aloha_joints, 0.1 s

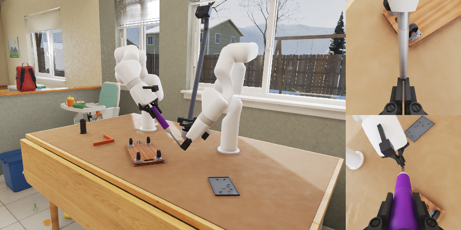R joints 7 26 36 92 27 59 -62, 474 135 264, -26 57 -78, 96 8 -27, 31. L joints -5 -15 1 159 59 39 -117, 408 276 113, 24 -52 -82, -90 -43 0, 2. Camera 1305 929 500, -76 -62 -21, -64 77 2
[-0.094, -0.268, 0.016, 2.770, 1.023, 0.683, -2.042, 0.02, 0.129, 0.450, 0.632, 1.598, 0.465, 1.034, -1.089, 0.35]

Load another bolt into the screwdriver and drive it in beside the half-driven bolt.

[-0.094, -0.269, 0.015, 2.769, 1.024, 0.684, -2.042, 0.01, 0.121, 0.455, 0.642, 1.591, 0.460, 1.042, -1.142, 0.00]
